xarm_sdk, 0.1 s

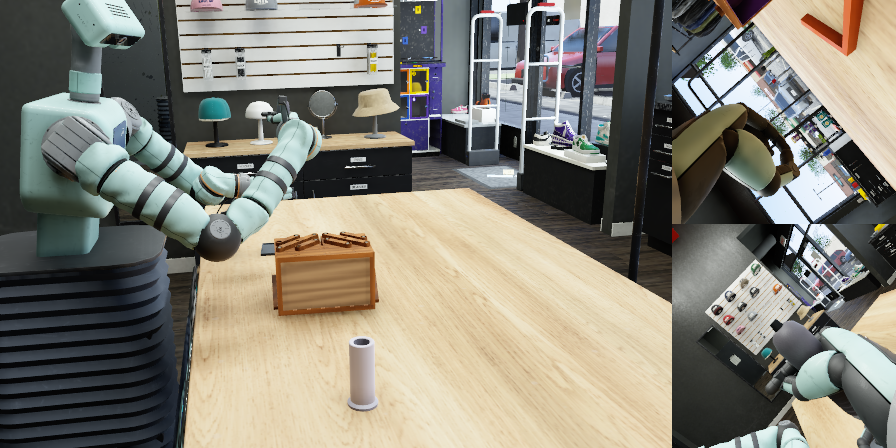R 451 44 383, -71 70 12, 70 71 1, 0, tips 11 48 97, 17 24 96, 5 36 64. L 501 107 179, 69 70 -17, -71 70 0, 0, tips 15 -34 90, 16 -43 91, 5 -36 59. Base. Camera 354 -1507 543, 16 95 -27, 99 -17 -3
right.set_servo_cartesian([450.6, 43.6, 382.6, 5.4, -82.8, -50.0])
right.set_gripper_position(0)
right.move_thumb(11.1, 47.8, 97.0)
right.move_index(17.5, 24.2, 95.5)
right.move_middle(4.9, 35.6, 63.6)
left.set_servo_cartesian([500.8, 107.4, 178.9, 178.7, 80.0, -136.0])
left.set_gripper_position(0)
left.move_thumb(15.0, -34.5, 89.7)
left.move_index(16.0, -43.1, 91.4)
left.move_middle(5.5, -36.5, 58.6)
base.move(0.0, 0.0, 0.0)

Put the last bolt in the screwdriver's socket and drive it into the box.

right.set_servo_cartesian([448.1, -1.2, 373.0, -5.8, -83.6, -46.9])
right.move_thumb(17.9, 58.7, 91.1)
right.move_index(18.7, 17.3, 90.4)
right.move_middle(5.1, 35.2, 60.7)
left.set_servo_cartesian([497.7, 119.2, 196.4, 178.4, 80.0, -133.3])
left.move_thumb(15.4, -35.7, 89.2)
left.move_index(15.5, -42.6, 91.5)
left.move_middle(5.4, -36.5, 59.0)
base.move(0.0, -0.1, 0.0)
